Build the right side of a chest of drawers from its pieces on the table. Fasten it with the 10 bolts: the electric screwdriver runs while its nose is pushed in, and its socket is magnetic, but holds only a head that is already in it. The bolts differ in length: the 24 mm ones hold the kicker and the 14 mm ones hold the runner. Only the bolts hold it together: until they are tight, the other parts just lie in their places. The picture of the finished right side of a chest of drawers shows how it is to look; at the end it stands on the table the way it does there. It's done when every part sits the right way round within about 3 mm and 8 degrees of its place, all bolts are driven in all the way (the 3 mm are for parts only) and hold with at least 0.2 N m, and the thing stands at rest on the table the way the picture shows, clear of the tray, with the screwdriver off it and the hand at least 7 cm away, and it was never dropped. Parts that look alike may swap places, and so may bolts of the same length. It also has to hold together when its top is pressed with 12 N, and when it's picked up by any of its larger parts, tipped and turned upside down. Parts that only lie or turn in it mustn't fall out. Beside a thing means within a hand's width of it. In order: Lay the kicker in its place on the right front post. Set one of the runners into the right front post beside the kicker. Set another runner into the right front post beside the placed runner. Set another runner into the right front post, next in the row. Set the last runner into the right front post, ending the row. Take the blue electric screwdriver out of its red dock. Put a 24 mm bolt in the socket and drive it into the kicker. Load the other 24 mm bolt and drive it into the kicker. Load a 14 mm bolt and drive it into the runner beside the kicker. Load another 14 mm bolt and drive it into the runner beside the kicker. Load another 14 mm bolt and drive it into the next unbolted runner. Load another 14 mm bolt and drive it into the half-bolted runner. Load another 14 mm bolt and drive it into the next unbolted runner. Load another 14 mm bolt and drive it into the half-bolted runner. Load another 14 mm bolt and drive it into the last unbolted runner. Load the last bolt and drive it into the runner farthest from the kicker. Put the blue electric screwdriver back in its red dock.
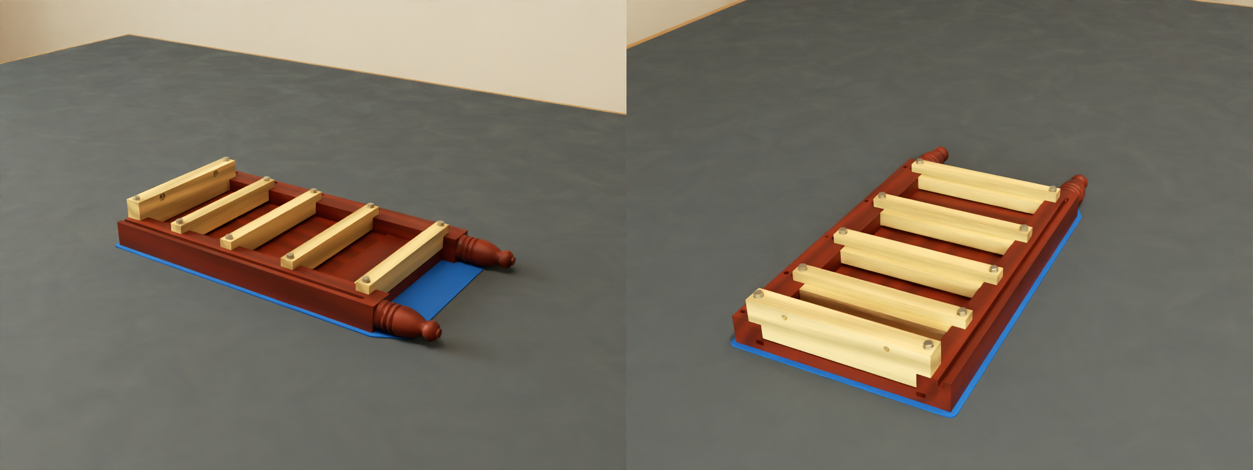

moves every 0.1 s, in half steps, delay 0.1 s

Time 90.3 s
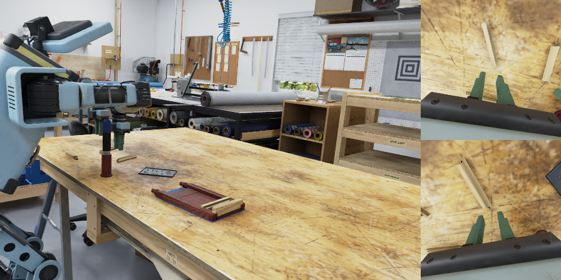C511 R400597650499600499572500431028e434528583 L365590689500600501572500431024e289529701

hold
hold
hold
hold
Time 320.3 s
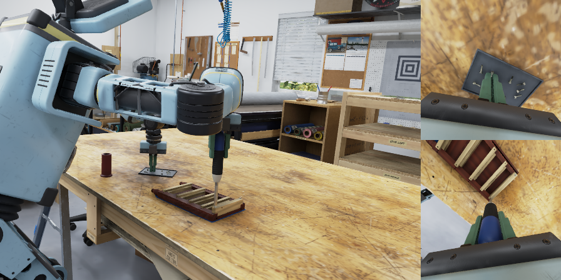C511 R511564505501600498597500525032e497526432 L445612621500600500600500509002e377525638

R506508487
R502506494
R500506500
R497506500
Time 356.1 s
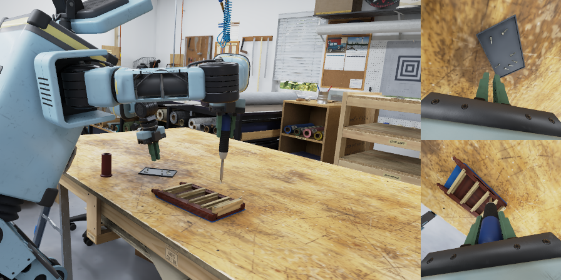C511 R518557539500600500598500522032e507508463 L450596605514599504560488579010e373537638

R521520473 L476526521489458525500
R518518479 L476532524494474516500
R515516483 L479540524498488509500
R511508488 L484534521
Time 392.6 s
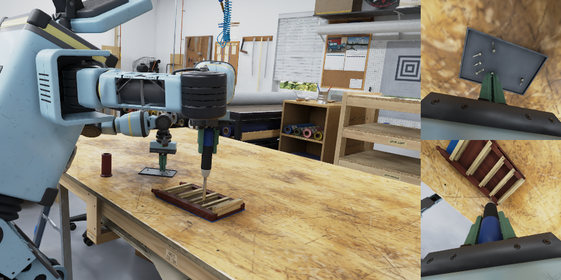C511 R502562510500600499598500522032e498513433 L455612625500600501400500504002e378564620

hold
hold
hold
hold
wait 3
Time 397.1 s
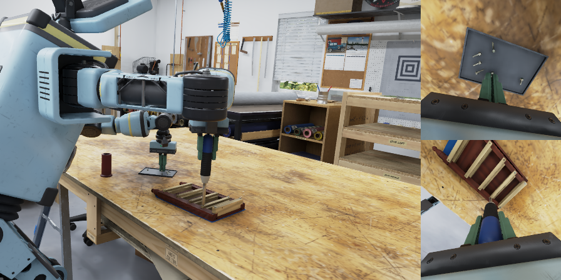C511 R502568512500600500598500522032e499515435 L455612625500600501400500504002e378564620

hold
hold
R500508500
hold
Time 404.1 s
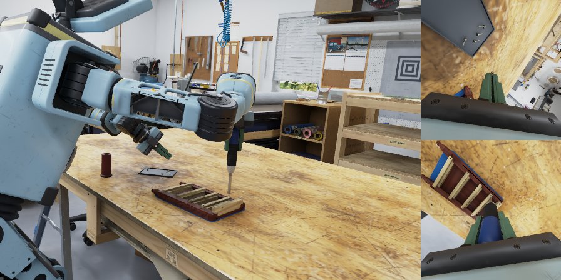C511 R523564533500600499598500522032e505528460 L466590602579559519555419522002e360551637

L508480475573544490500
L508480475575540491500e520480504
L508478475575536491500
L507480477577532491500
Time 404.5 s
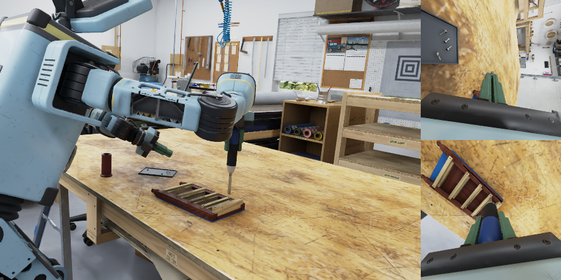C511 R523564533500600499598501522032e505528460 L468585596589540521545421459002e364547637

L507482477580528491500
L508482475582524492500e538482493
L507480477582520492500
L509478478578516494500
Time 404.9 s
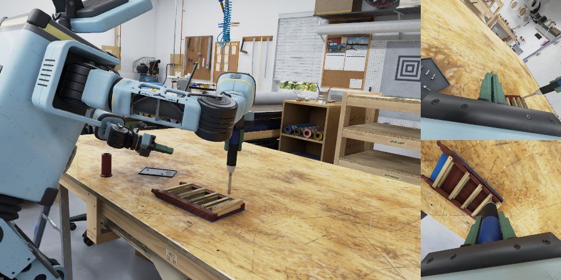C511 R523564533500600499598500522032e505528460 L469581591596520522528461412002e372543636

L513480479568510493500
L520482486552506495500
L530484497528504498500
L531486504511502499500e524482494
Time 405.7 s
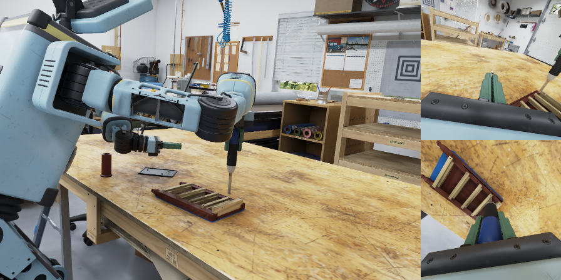C511 R523564533500600500598500522032e506528460 L477575589597507522522498402002e382539632

hold
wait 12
R500498503
R499502507
R498504509
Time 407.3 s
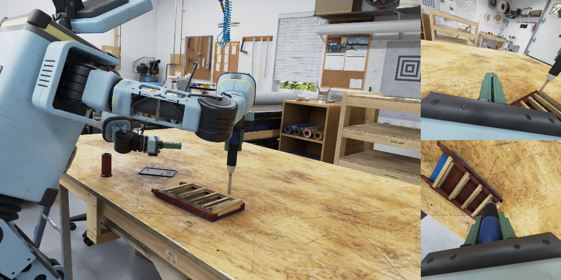C511 R523565533500600500598500522032e506529461 L477575588597507522522498402002e381539632

R499508507
R500506506
hold
hold
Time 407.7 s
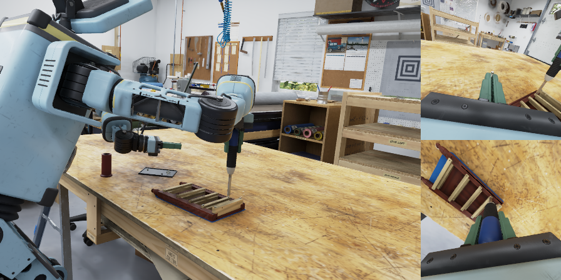C511 R523566534500600499598501522032e506529462 L477575588597507522522498402002e381539632

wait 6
R500502500
R500508500
R500510500
R500510500
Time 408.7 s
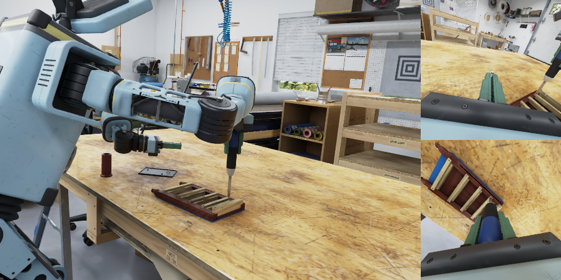C511 R523567535500600500598501522032e506530462 L477575588597507522522498402002e381539632

R500512500
R500510500
R500508500
R500508500
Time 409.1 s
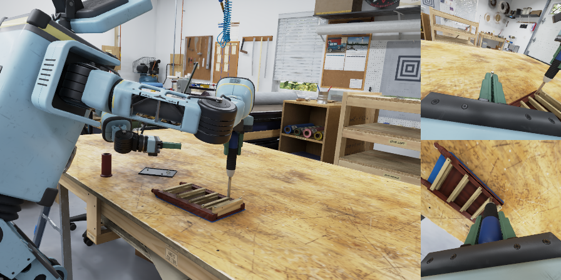C511 R523568535500600500598500522032e505530462 L477575588597507522522498402002e381539632

hold
R500508500
R500508500
R500510500
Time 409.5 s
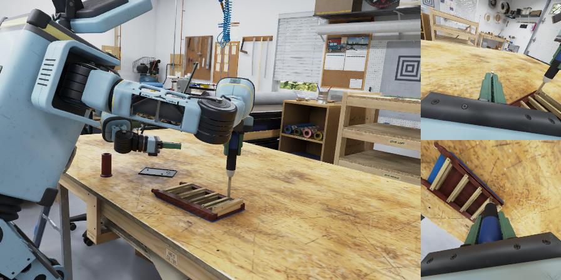C511 R523569535500600499597500523032e505530462 L477575588597507522522498402002e381539632

hold
hold
hold
R500510500
hold
hold
hold
hold
R500510500
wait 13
Re495528503
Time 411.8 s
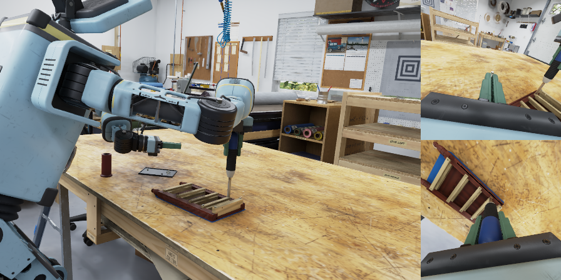C511 R523569535500600499598500522032e505530462 L477575588597507522522498402002e381539632

hold
R500512500
hold
hold
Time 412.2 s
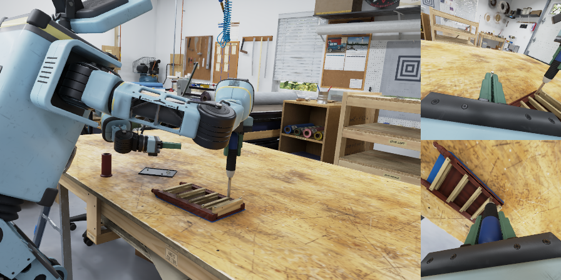C511 R523569535500600499598500522032e505534463 L477575588597507522522498402002e381539632

hold
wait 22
R500508500
R500504500e500492494
R500496500
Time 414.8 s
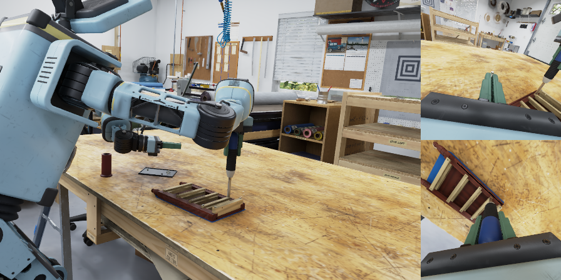C511 R523569535500600499598500522032e505533462 L477575588597507522522498402002e381539632

R497486500e504482495
R491476508e506476502
R481460518e507466514 L500498500
R466456539e507456528
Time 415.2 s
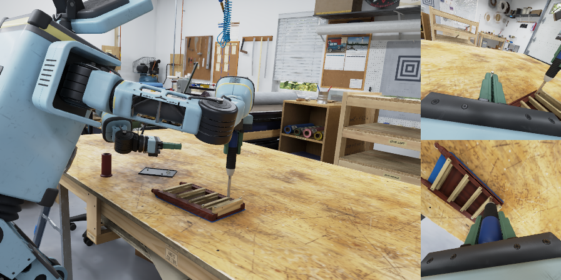C511 R522565536500600500598500522032e506527463 L477575588597507522522498402002e382539632

R455458554e507450543
R452458564e505456555
R449458567e501456559
R443460565e497460561
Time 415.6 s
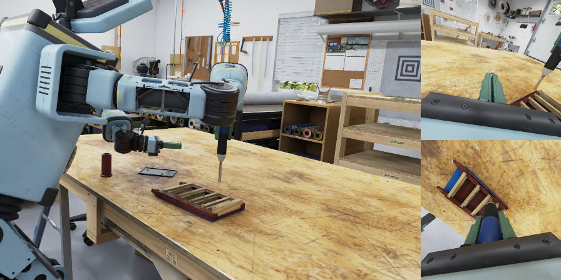C511 R512556548500600499598501522032e507517475 L477576588597507522522498402002e382539632

R440456562e493454560
R442458560
R446454562e484456563
R446456564e480448562
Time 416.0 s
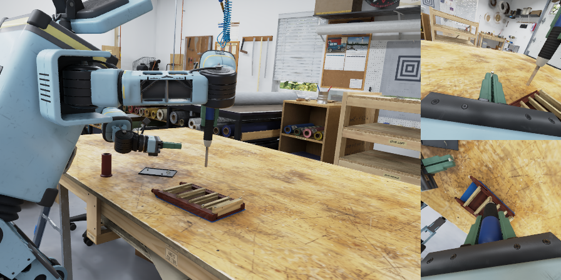C511 R500547562500600499598501522032e505508489 L477575588597507522522498402002e382539632

R445458566 Le501498498
R442460563
R442456563e466456563
R447470557
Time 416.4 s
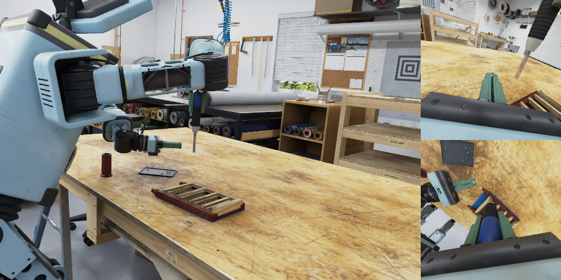C511 R487537577500600499598501522032e498498504 L477575588597507522522498402002e382539632

R454466553
R468478536503500500500
R486494519
R496498507
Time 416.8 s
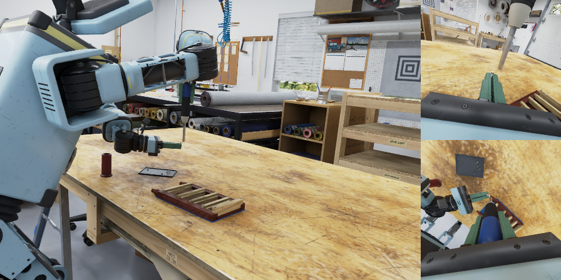C511 R479533586500600500598500522032e493495513 L477575589597507522522498402002e382539633

hold
hold
hold
R500500500
hold
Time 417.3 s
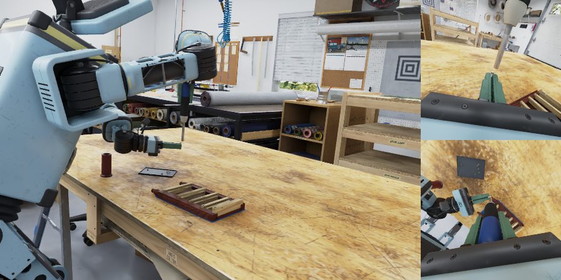C511 R479533587500600500598500522032e493495513 L477575588597507522522498402002e382539633

R500498500
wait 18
R496498502
R492500503
R492500503e496492505
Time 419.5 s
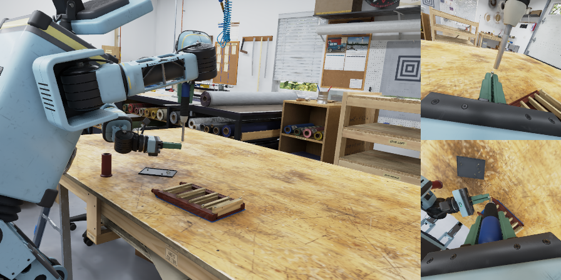C511 R478533587500600500598500522032e493495514 L477576588597507522522498402002e382539633

R493502505
hold
hold
R500496500
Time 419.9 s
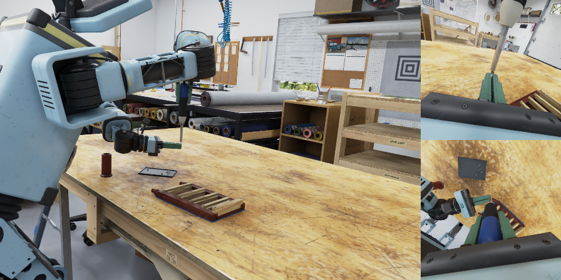C511 R477534588499600500598501522032e492495514 L477576588597507522522498402002e382539632

hold
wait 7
R498498499
hold
R500498497
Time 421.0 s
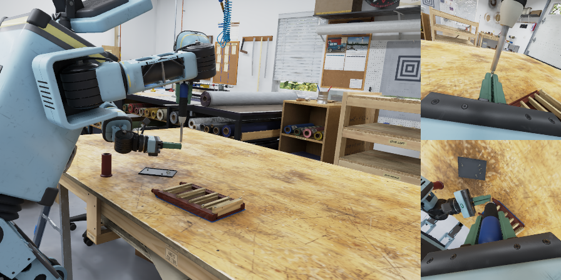C511 R477533588500600500598500522032e492495514 L477576588597507522522498402002e382539632

hold
hold
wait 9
R500502500
R500506500
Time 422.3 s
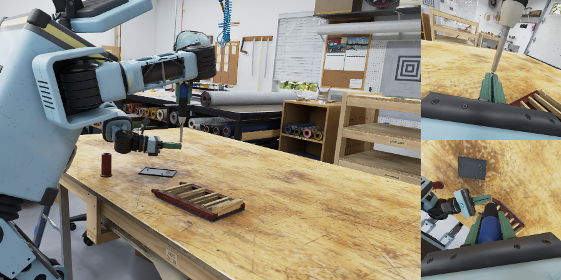C511 R477534588500600500598500522032e492495514 L477576588597507522522498402002e382539632

R500508500
R500508500
R500508500
R501510498
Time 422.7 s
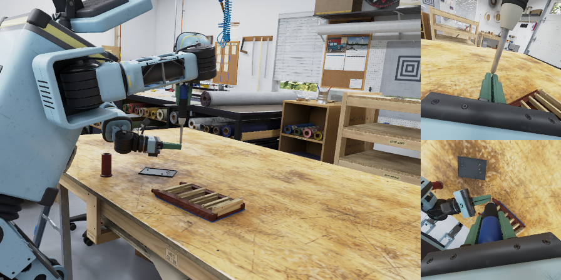C511 R477535588499600500598501522032e493496514 L477576588597508522522498402002e382539632

hold
R498508499
hold
hold
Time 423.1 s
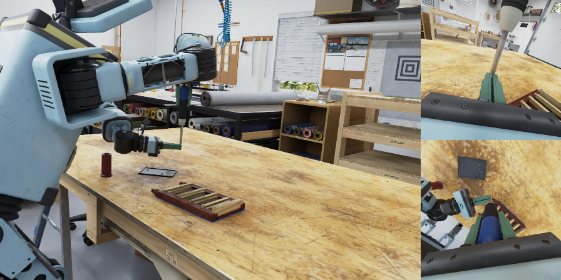C511 R477536588499600500598501522032e493496513 L477576588597508522522498402002e382539632

R500504500
R500502500
R500498500
R498494499
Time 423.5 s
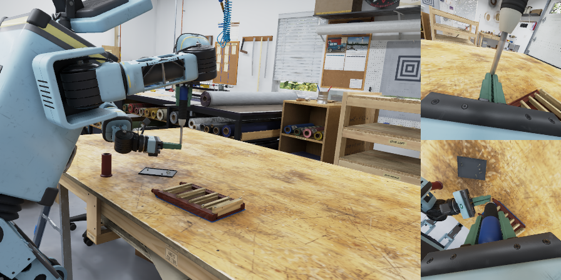C511 R477536588499600500598501522032e493496514 L477576588597507522522498402001e382538632

hold
hold
hold
hold
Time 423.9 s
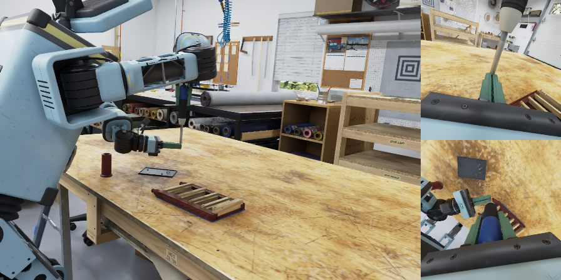C511 R477535588499600500598500522032e493496514 L477575588597507522522498402001e382538632

R500498500
hold
L500500500500500500514
L500502500500500500512
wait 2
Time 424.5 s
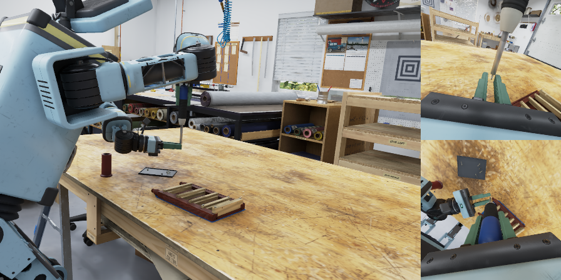C511 R477535588500600500598500522032e493496514 L477576588597507522522498402013e382539632

hold
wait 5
R500496500
R500494500
R498490499
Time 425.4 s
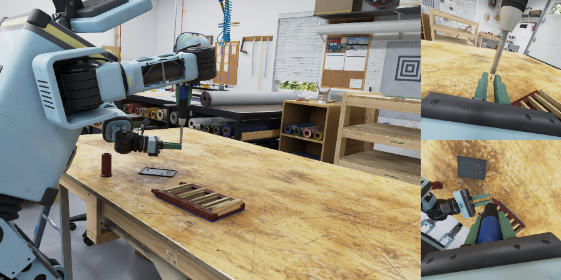C511 R477535588499600500598501522032e493495514 L477576588597507522522498402013e382539632

R498486499
R500482500
R500480503
R499480502
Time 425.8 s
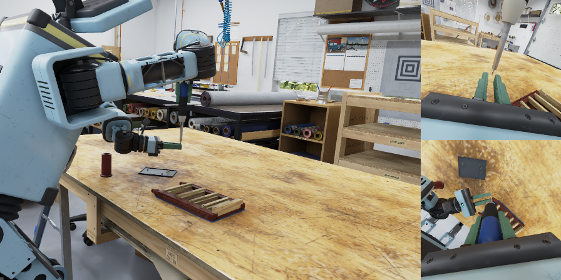C511 R477532588500600500598500522032e492494514 L477576588597507522522498402013e382539632

R498482499
R498486499
hold
hold
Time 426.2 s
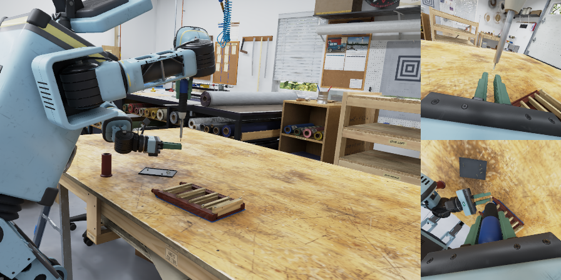C511 R477529588500600500598500522032e492493514 L477576588597507522522498402013e382539632

hold
hold
R500498500
hold
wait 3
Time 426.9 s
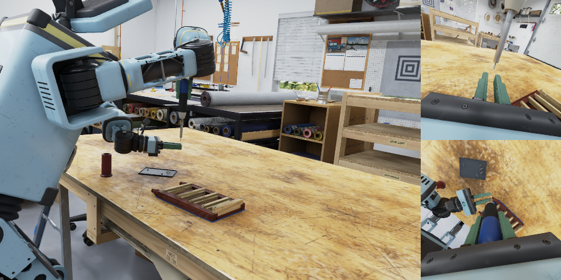C511 R477529588500600500598500522032e492493514 L477576588597507522522498402013e382539632

hold
hold
hold
hold
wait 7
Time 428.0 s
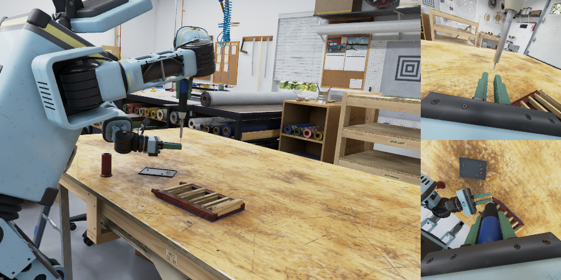C511 R477529588500600500598500522032e492493514 L477576588597507522522498402013e382539632

hold
hold
hold
hold
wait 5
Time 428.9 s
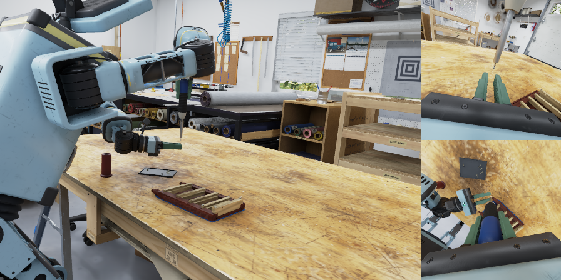C511 R477529588500600500598500522032e492493514 L477576588597507522522498402013e382539632

hold
hold
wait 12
R501500498 L496498499
R507502492 L486498498
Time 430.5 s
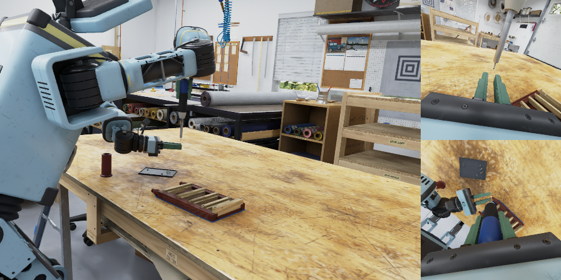C511 R477529588500600500598500522032e492493514 L477576588597507522522498402013e381539632

R513508485 L473498497494498500495
R521514476 L463500497482498503500
R528520466 L465504504462496504500
R533526460 L474508512441492504500
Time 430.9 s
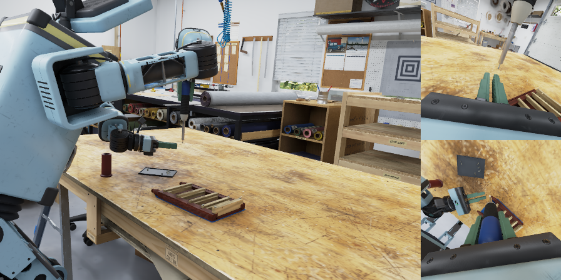C511 R480532584500600500598500522032e496495508 L471576588597510522523488403007e376540635

R537528455 L481514518425486506500
R538528454 L485518524421482508500e458512514
R538528454 L485518524418480508500
R538528454 L483516522418474508500
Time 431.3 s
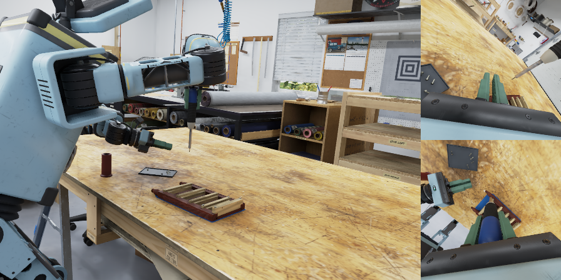C511 R488539574500600500598500522032e501500497 L467579593593529522535441427007e366544638

R538526454 L483516522423470509500
R538530454 L486518522424466511500e475510504
R537530455 L486516522425464509500
R537528452e511512448 L483516522427458510500
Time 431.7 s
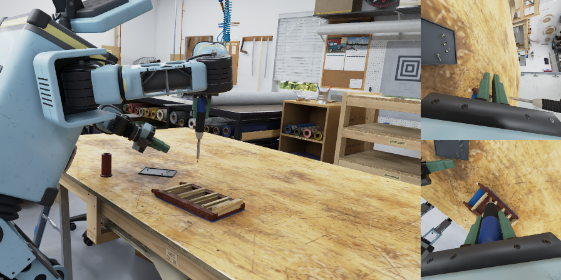C511 R497546563500600500598500522032e505504486 L463583598585549520552416483007e359547639

R535528451 L482516521428454512500
R537526452 L483516522431452511500
R537532455497500500500 L483518522434448511500
R536526459 L485512524438444512500
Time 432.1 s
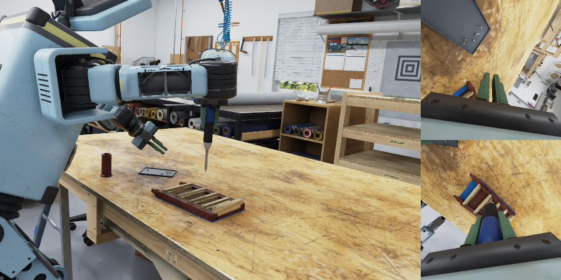C511 R505552553500600500598500522032e507507475 L459586603573566517553429547007e356550638

R530528463 L483514522440442514500e504516498
R526526467e502510464 L482514521443440514500
R521522476 L482514521447438515500
R516514482 L482512521450434517500
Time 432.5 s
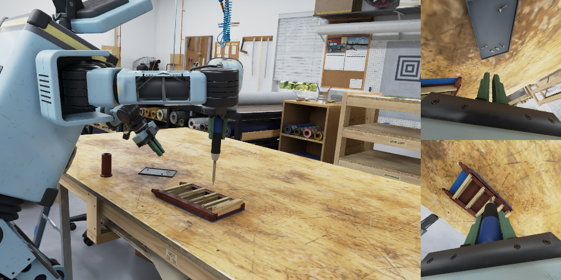C511 R511559545500600500598500522032e507510468 L456589608558580514526466590007e356554637

R510518485 L480518523454430519500
R508508491 L482514521459430517500
R505502494 L480512523460428518500
L480512523464426519500e519510490
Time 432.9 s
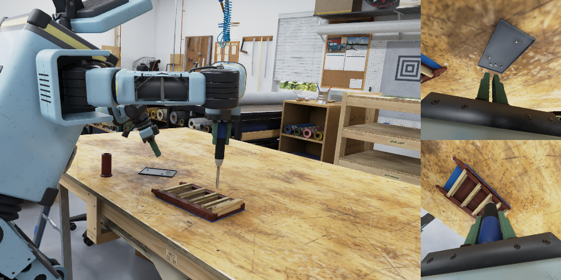C511 R514562542500600499598500522032e507511466 L451593613540591510476500597007e359558633

L480514523469424520500
L483512522473422522500
L482512521477420523500
L480512520482420524500
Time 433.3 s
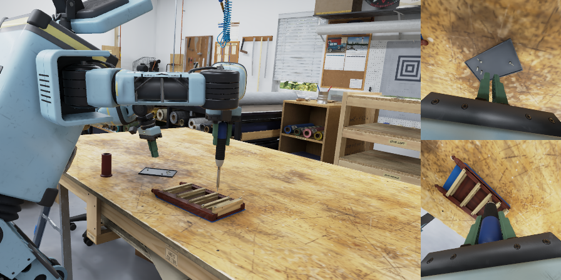C511 R514562542500600499598500522032e507512465 L447595618520598505425511565007e364560630

L482514521486426522500e521502489
L482518524491438519500e510490501
L481526528494456513500e498488509
L479536532496476507500
